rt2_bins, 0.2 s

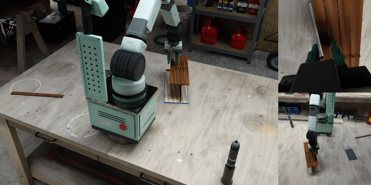R 502 -44 148, 9 3 -100, 37 -93 0, 31. Camera -928 -554 1003, 72 37 -58, 45 -89 -1

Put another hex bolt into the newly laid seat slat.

0 127 145 137 128 132 104 171
